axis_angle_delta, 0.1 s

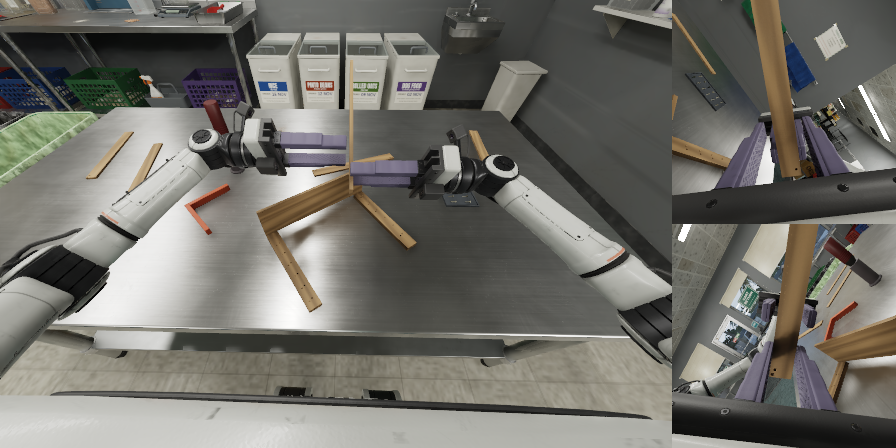R 492 -25 208, -1 100 -1, 42 0 -91, 30. L 535 7 228, 0 -100 0, -42 0 91, 50. Base. Head 2 51. Camera 146 2 480, 63 2 -78, 3 -100 0

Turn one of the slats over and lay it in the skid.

right position: 0.0 0.0 0.0; rotation: 0.30 -0.95 -0.04 0.1; gripper: 2.0
left position: 0.0 -0.7 0.0
base: 0.0 0.0 0.0
